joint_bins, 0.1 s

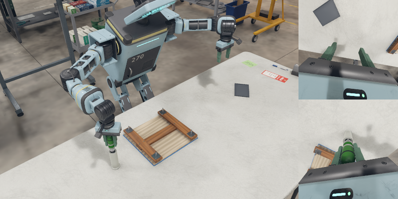R joints 111 65 -87 73 -91 89 -127, 536 -528 169, 0 1 -100, -71 -71 0, 31. L joints 108 60 -64 106 92 -110 46, 472 340 282, 0 0 -100, 0 -100 0, 70. Torso joints 422. Base. Camera 1406 -919 1122, -65 47 -60, 61 79 -4

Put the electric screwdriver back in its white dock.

127 128 128 128 128 127 128 0 128 128 128 128 128 128 128 161 128 128 128 128
